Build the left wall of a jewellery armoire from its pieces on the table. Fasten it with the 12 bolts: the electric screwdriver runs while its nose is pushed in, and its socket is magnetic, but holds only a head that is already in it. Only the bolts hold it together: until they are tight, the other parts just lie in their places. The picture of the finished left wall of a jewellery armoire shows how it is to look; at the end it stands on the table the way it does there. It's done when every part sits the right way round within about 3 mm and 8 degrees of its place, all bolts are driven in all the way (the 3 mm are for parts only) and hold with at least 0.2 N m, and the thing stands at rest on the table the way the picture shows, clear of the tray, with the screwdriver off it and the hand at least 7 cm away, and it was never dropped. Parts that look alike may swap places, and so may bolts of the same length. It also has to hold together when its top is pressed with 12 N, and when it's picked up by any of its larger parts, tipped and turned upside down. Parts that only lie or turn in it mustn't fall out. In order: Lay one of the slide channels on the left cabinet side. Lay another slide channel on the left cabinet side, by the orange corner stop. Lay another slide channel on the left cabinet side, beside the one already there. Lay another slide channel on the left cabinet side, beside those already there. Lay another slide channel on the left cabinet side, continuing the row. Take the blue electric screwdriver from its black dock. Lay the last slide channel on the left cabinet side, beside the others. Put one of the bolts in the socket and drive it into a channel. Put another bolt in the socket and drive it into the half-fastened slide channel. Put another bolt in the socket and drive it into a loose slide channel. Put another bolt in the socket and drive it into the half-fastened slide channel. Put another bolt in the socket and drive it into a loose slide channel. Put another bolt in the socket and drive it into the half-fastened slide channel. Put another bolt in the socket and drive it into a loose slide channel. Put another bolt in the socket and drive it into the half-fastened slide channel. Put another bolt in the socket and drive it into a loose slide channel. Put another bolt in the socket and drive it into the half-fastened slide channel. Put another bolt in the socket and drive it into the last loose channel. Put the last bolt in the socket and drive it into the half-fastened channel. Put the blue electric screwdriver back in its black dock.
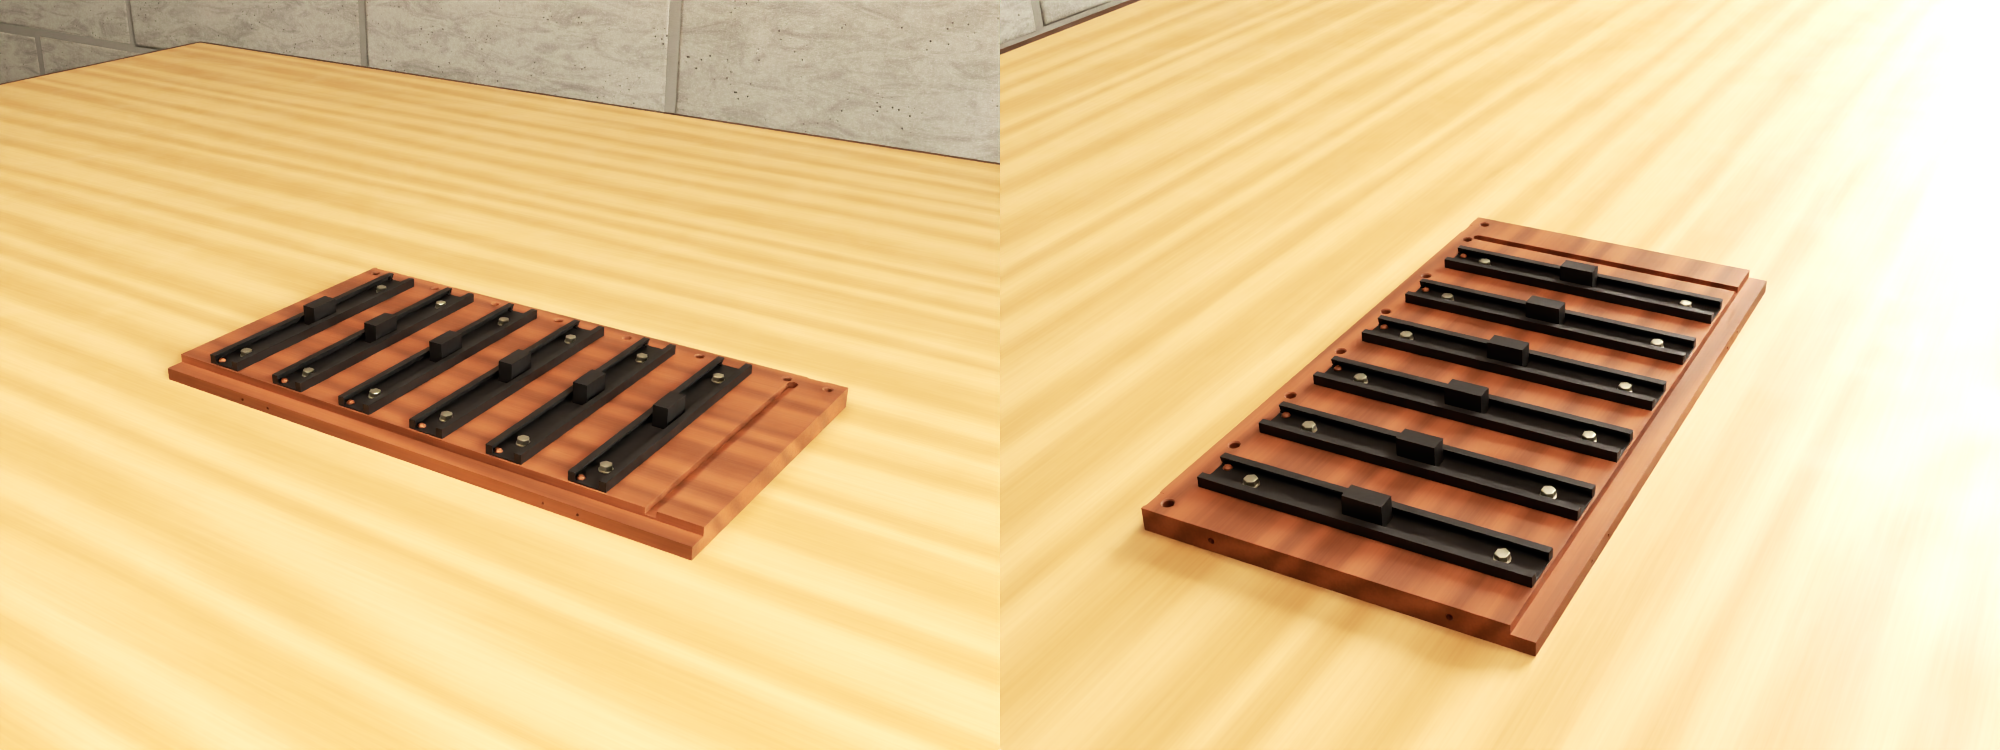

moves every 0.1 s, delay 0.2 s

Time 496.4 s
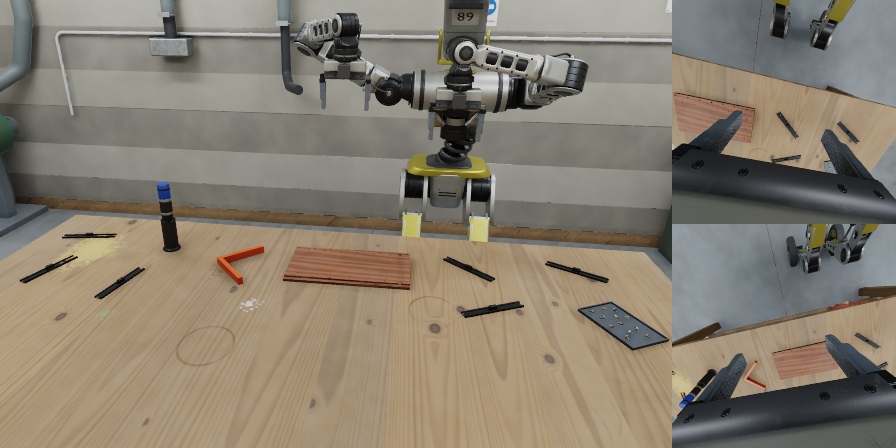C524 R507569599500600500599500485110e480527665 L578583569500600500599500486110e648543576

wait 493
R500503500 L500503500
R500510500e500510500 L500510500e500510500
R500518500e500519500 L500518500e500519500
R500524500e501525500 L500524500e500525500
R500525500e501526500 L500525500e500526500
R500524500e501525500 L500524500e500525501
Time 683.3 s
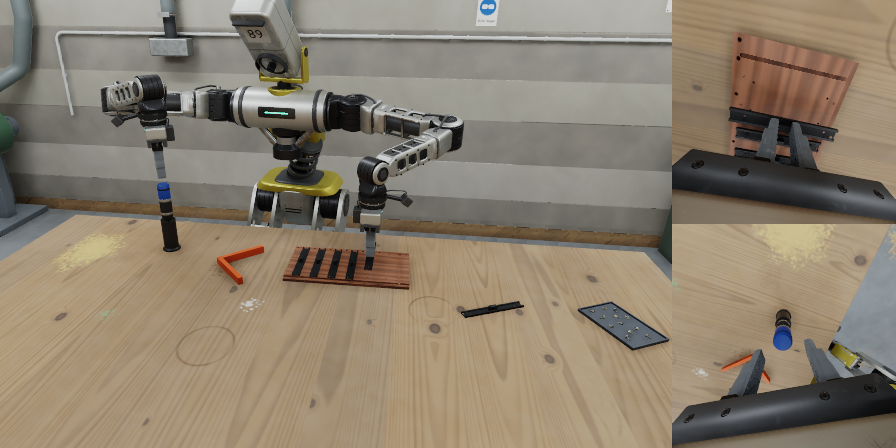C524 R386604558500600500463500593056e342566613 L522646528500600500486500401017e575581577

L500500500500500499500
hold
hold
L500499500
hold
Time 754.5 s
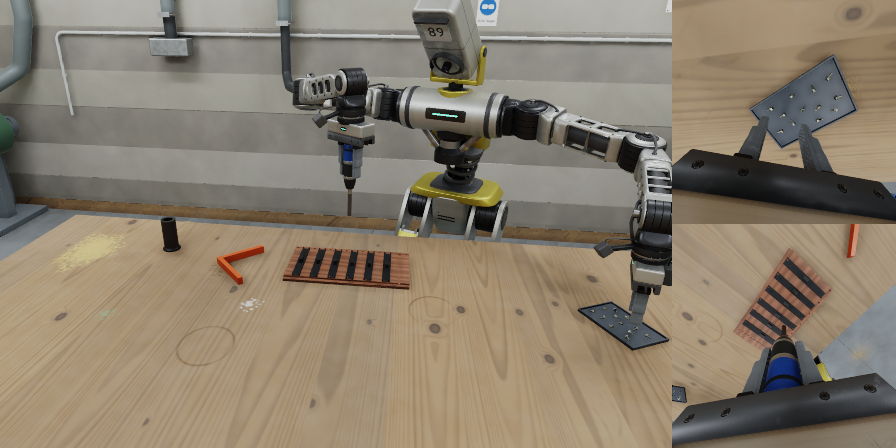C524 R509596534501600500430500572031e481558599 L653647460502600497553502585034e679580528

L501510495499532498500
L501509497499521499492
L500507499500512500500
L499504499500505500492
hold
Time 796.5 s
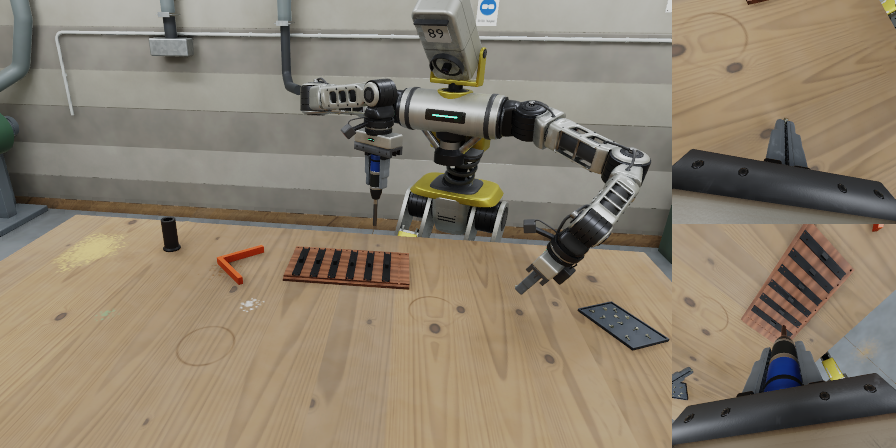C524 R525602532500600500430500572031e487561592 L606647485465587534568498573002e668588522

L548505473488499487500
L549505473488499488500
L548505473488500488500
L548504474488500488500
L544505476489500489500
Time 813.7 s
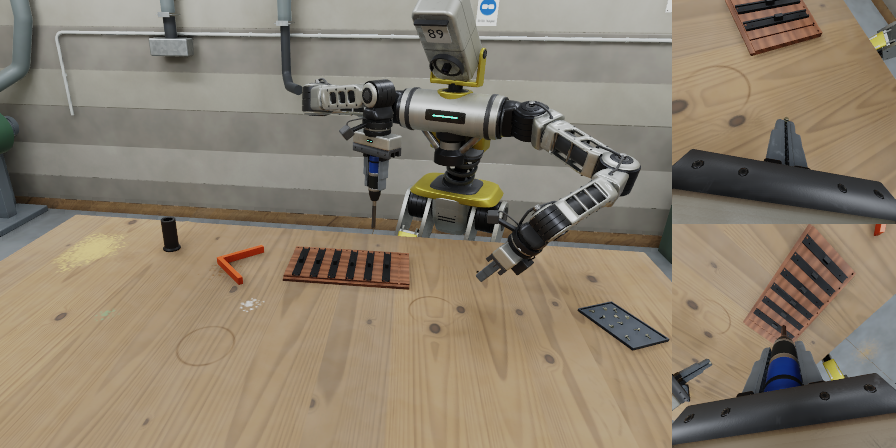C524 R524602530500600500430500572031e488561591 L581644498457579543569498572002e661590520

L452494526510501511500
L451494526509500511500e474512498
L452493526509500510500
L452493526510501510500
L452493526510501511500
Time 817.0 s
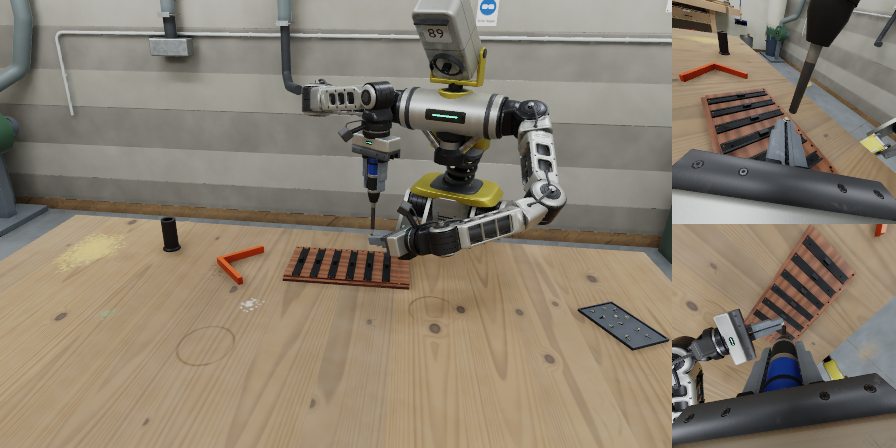C524 R523604529500600500430500572031e488561591 L523636528434532568572500570002e623609522

R499505500
R500504500
R500503500
R500503500
R499504501
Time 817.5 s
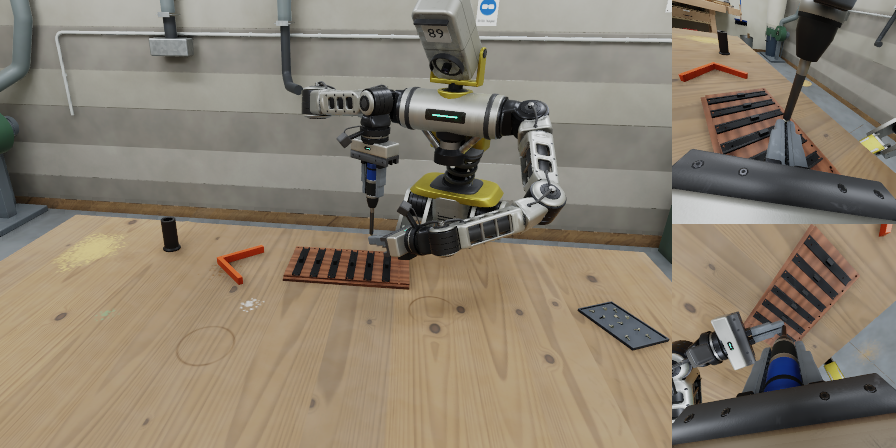C524 R523606528501600500430500572031e488563591 L523636528434532568572500570002e623609522

R500504501
R500504500
R500505500
L500497500502500502500
R499504501 L499497501503500504500
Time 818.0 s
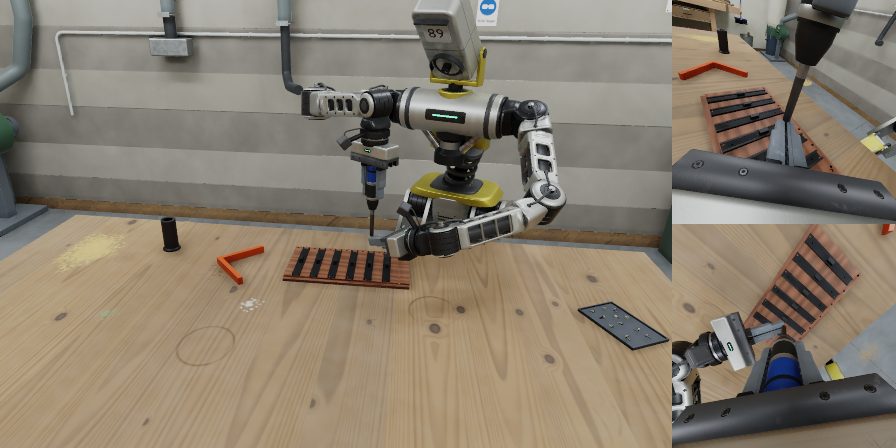C524 R523608528501600500430501572031e487563591 L523637528434532568572499570001e623609522

L499496502507500507500
L498497502510500510500
L498497502511500511500
L499497502511500511500
L499497503509500509500
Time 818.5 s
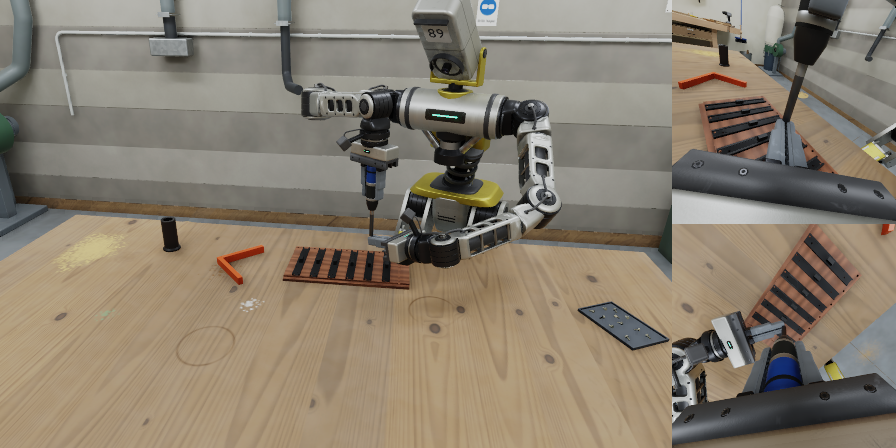C524 R522608529500600500430500572031e487564591 L522637529431518570572500570002e622612525

L499498502506500506500
R500501499 L499498501504500503500
R500499499
R500498500
R500498500 L500499501500500501500
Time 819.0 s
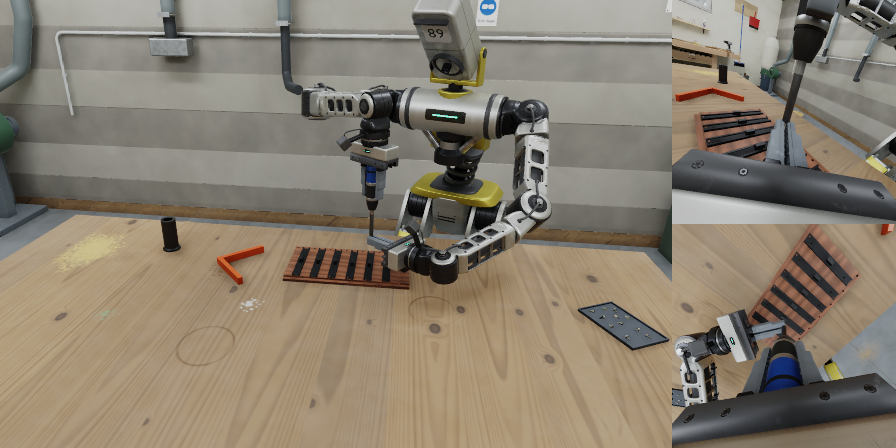C524 R522608528501600500430500572031e488563591 L522636529430502572572499570002e619617529

hold
hold
hold
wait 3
R500499500
hold
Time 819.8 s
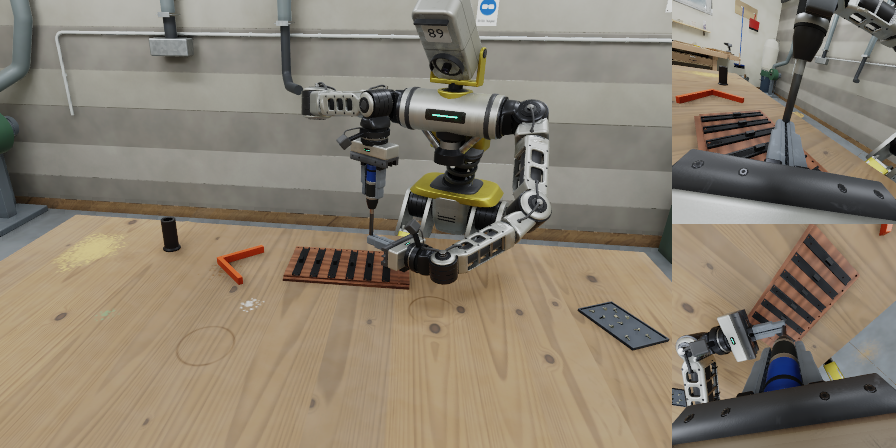C524 R522607529500600500430500572031e488563591 L522636529430502571571500570001e619617529

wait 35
L500500500500500500514
L500500500500500500507
hold
hold
L501500499
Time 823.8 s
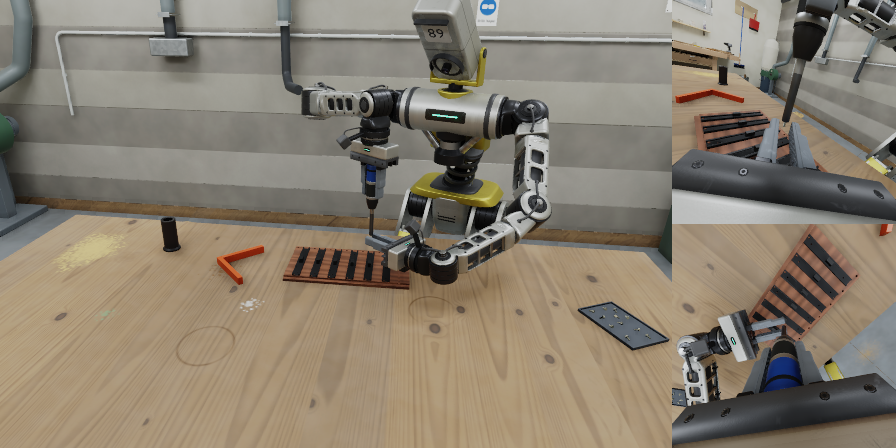C524 R522607528500600500430500572031e488563591 L522636529430502571572500570007e619617529

R500498500 L504500497
R499498501 L510500491500500498500
R495498502 L517501485501500495500
R487500506 L526502481503498489500
R477504511 L535504479505496480500
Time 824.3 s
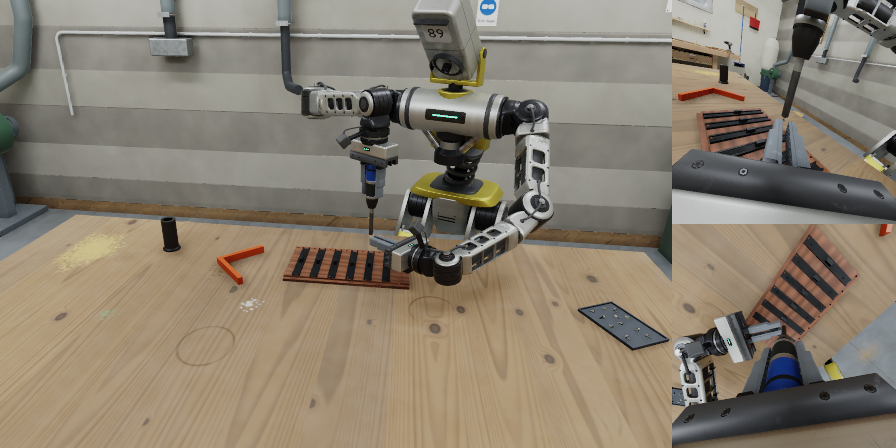C524 R522607529500600500430500572031e487563591 L525636527430503571571498570006e620617528

R468509516 L543506477506495473500e542480484
R461512519 L547507476508495468500
R458514520 L549507477509494465500
R457514520 L550508477508492465500
R457514520 L550508477507489466500
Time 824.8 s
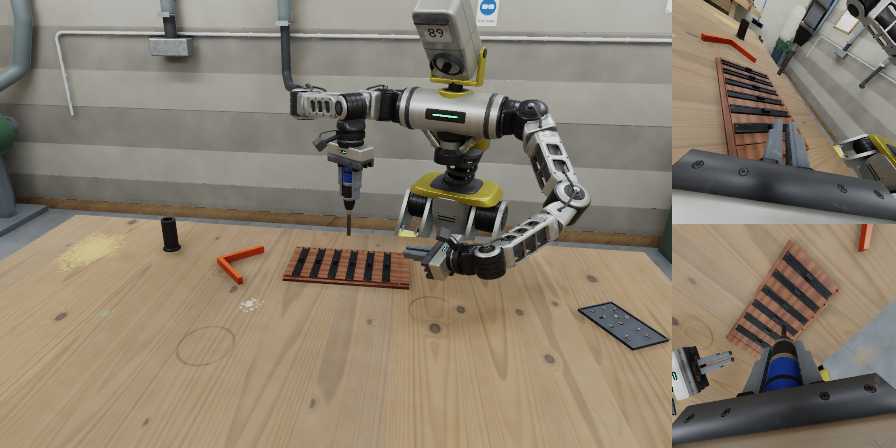C524 R506611536500600500430500572031e479565600 L546639515431526567556461573006e637609522

R458514520501500500500 L550508476507486467500
R462514519 L550508476506484467500
R468513516 L551507475505483467500
R477512511 L551506475505482468500
R488511505 L551506475504479470500
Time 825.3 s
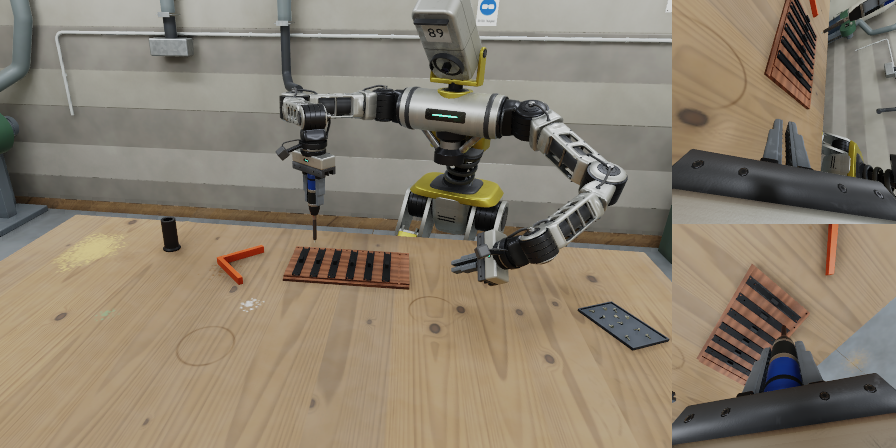C524 R485619546501600501430500572031e470570615 L573643503442558557503431573006e655596519

R495509502 L552507475502477471500
R499505500 L552507475501476472500
R500502500 L551507475499475474500
L551507475498474475500e517484506
Re500497501 L552506475497472476500
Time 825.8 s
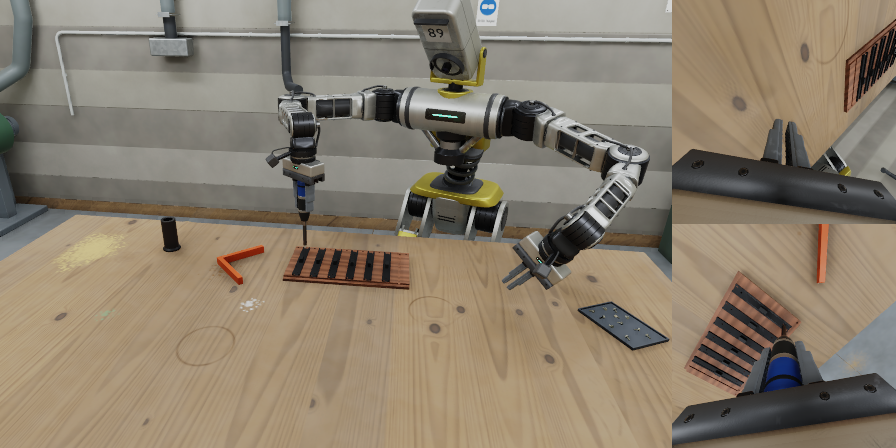C524 R480624548501600501430500572031e468573619 L600646490460582541440443556006e666586521

L552505474496471477500e515490507
Re500497501 L552505474494470479500
L552506474493470480500
L548504475492472482500
L542508480493475485500
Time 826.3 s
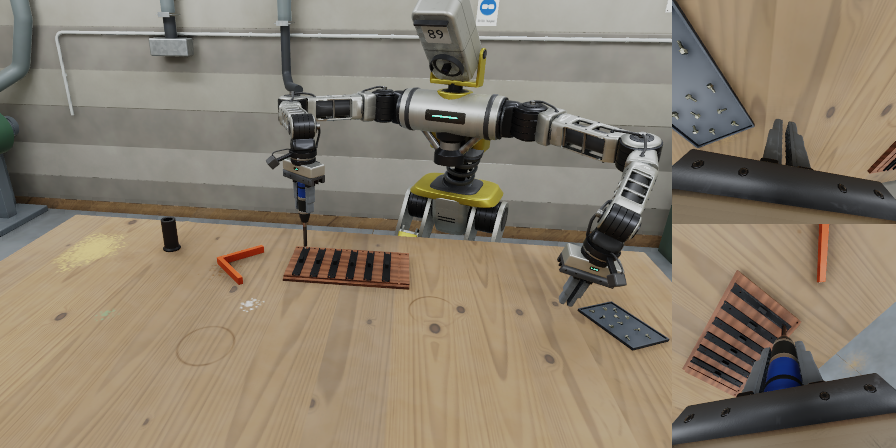C524 R480624548501600501430500572031e468573619 L628649476482597518403479515006e675579525

L531507485494482489500
L518507492497490493500
L508505497498495497500
L502503499
hold
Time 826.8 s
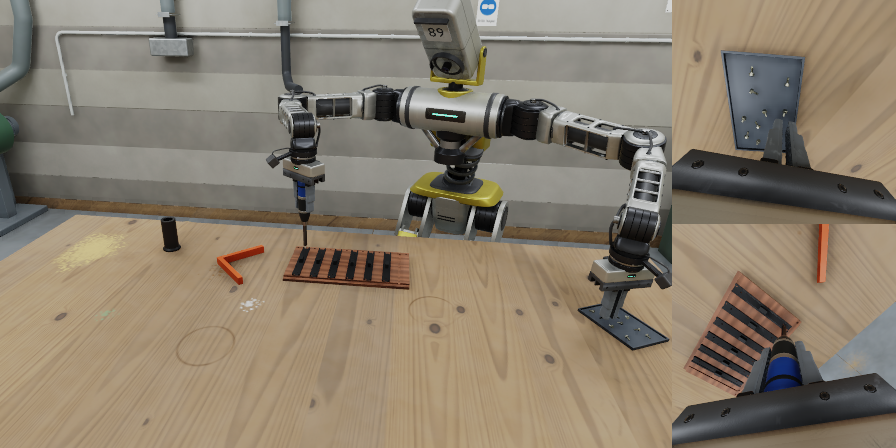C524 R480624548501600501430500572031e468572619 L645653468499600506401500483006e677578527

hold
hold
hold
hold
hold
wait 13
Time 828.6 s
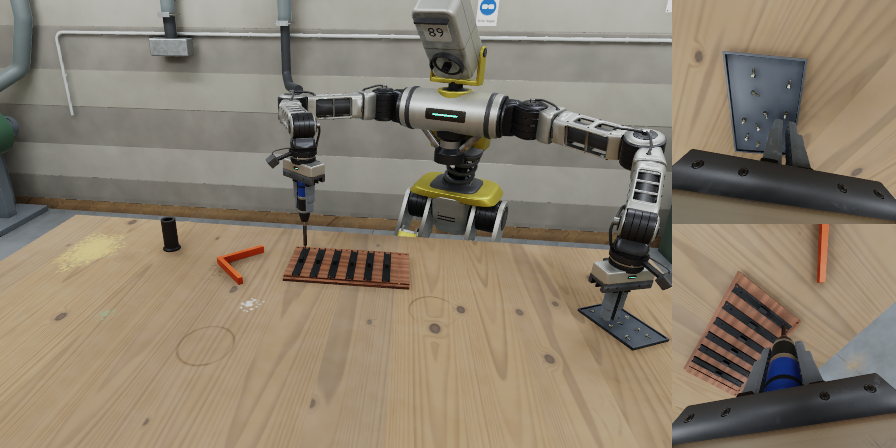C524 R480624548501600501430500572031e468572619 L645653468499600505402500482006e678578527

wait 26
R500500500
R500502499 L500502500
R500503498 L500504500
R500504499 L500507500500501500500
R500503500 L500507500
R500503501 L500506500
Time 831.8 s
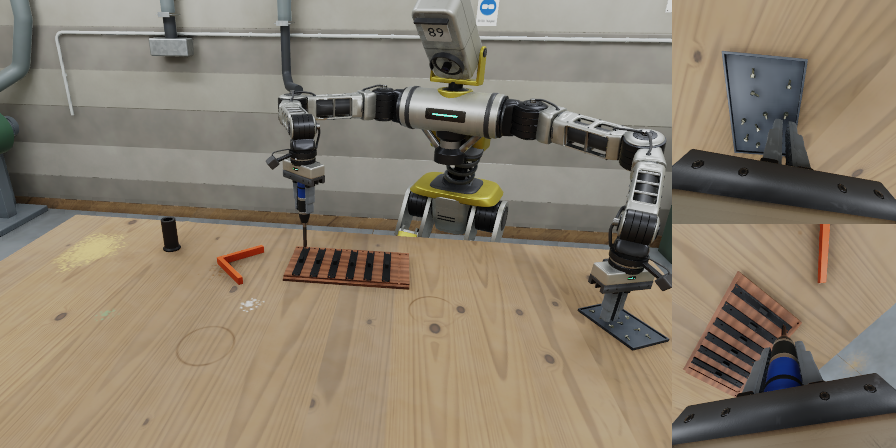C524 R480625548501600501430500572031e468572618 L645654468499600505402500482006e677578527

R500503500 L500505500
L501504500
R501500499
R501500500
R502500501 L501502500501500500497
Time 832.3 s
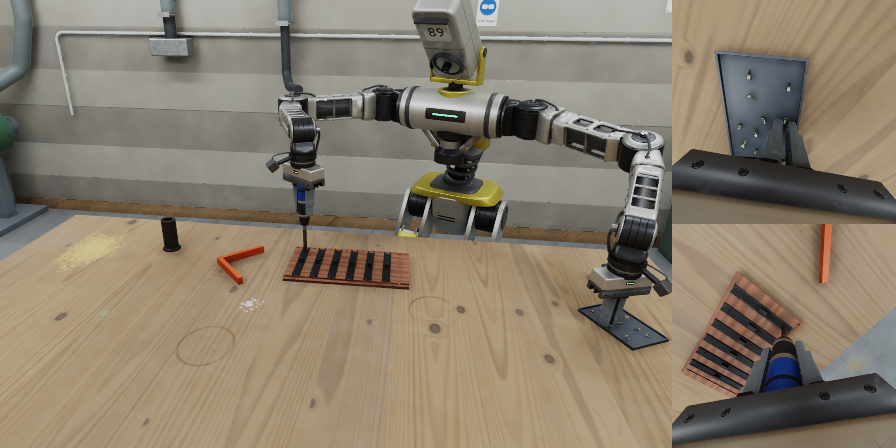C524 R480627548501600500430500572031e468573618 L645657468499600505401500483006e677579527

R500499502
R499499501 L500502500
R498499500 L500502500500500499497
R498500498
R500500498 L500502500500500500500
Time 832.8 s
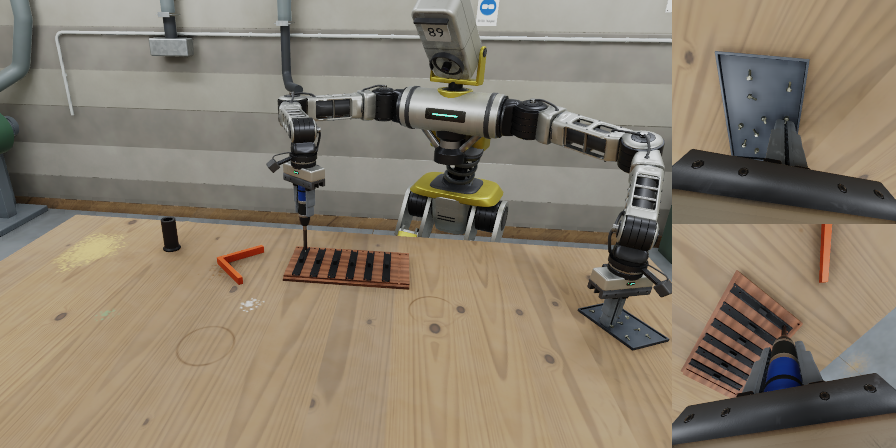C524 R480627548501600500430500572031e468573619 L645657468499600505401500483002e676579526

R502499499
R502498501
R501499502
R499499502
R497500500
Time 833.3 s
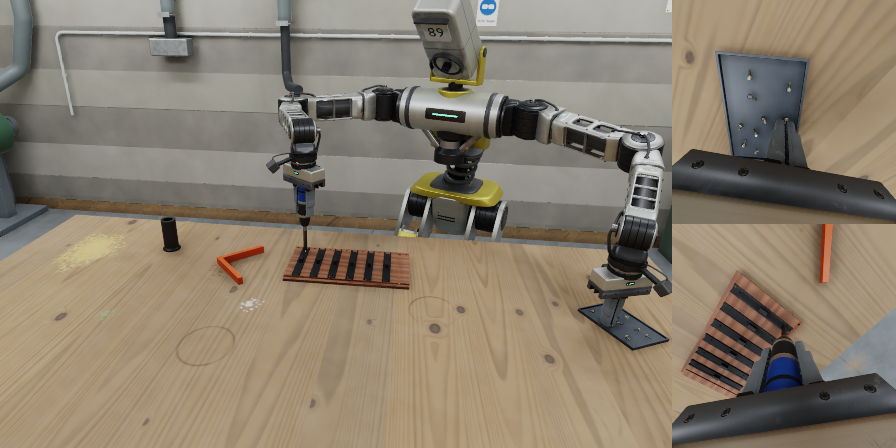C524 R480627548500600500430500572031e468573618 L645657468499600505401500483002e676579526

R498500498
R500500497
R501500499
R501500501
R501500501
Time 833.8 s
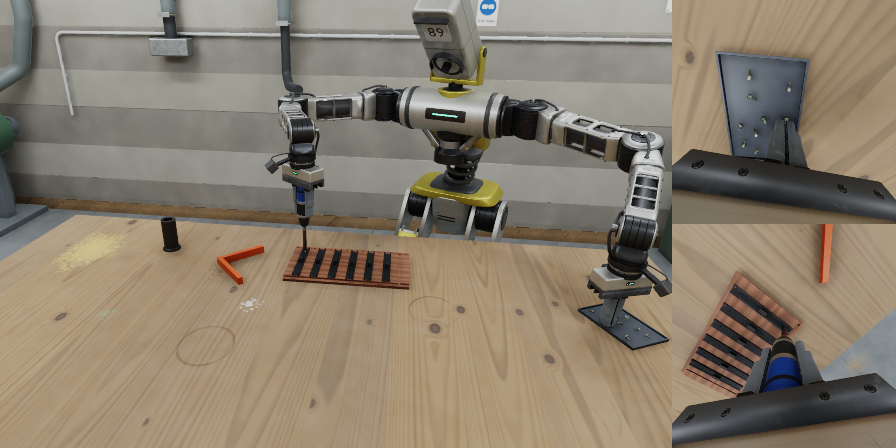C524 R480627547501600501430500572031e468574618 L645657468499600505401500483002e676579526

hold
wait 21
L500501500
R500500500 L500498500
L497493501500502501500
R500501500 L490487505501506503500
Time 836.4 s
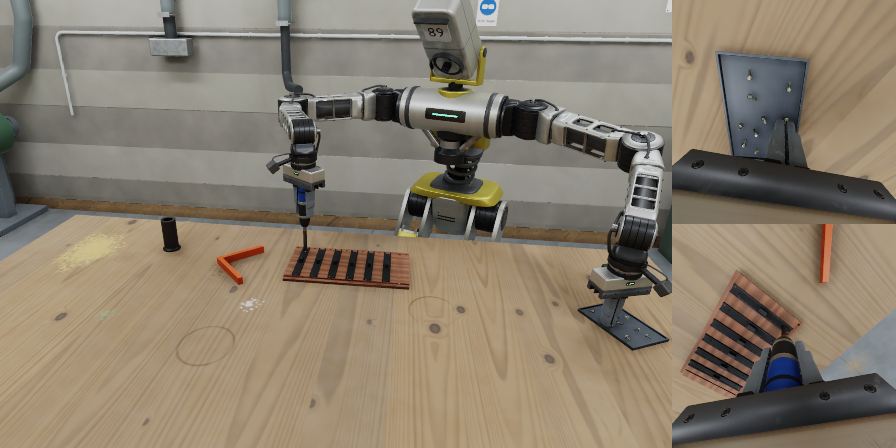C524 R480628548500600500430500572031e468574619 L645657468499600505401500483002e676579526

R500502500 L480485510503511506500
R500503500 L468489516504518509500
R500505500 L458492521505524512500
R500506500 L452494525506528513500
R500506500 L450495526506529515500
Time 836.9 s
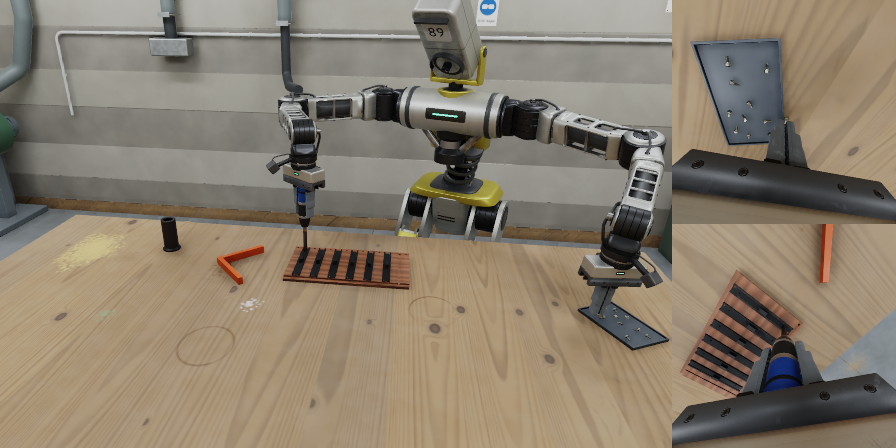C524 R480628548500600500430500572031e468574618 L637651472492599509400492499002e677578527

R500507500 L449495526505529516500
L450494525504528517500
R500507500 L449494525503527518500
L449494525501526520500
L449494525500526521500
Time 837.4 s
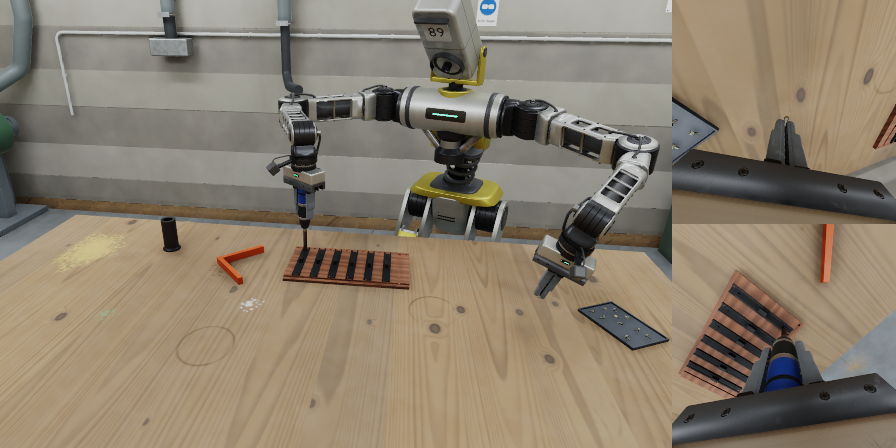C524 R480629548500600501430500572031e468574618 L611648485475593527419465546002e671581523

L450493525500526521500
L450494525499525522500
L451494525498523523500e480511494
L451494525496521524500
L450493524495521525500
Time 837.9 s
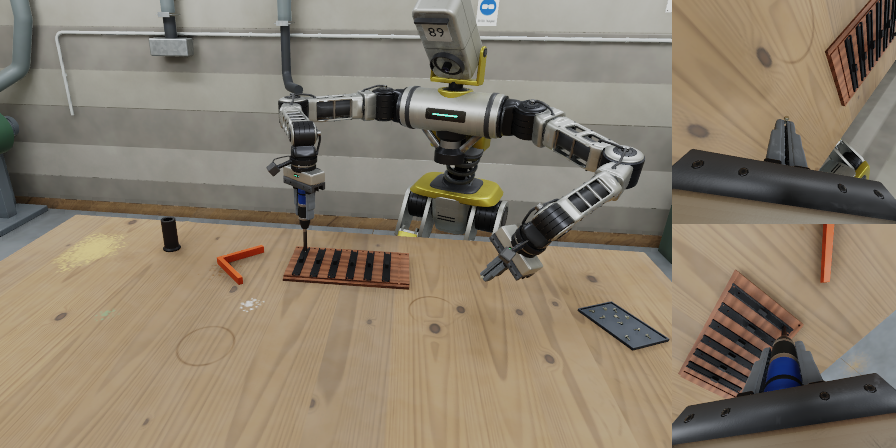C524 R480629547500600501430500572031e469574618 L584645499459580543467443575002e661587519

L450493525495521526500
L450493524495520526500
L450493524494517527500
L450493525493516528500
L450493525492515529500
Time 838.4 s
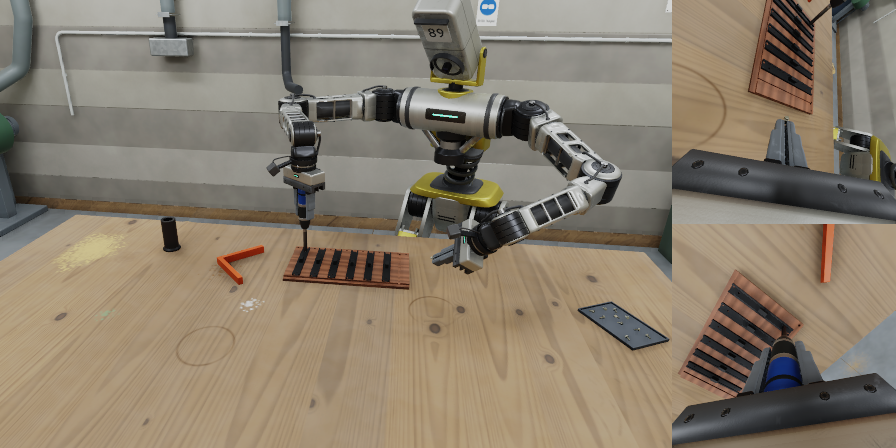C524 R480629547500600501430500572031e469575618 L557641512445562556525448582002e648595517

L451493523491513528500
L455494522492511527500
L461494519493510524500
L472496514495507517500
L483498508497504510500
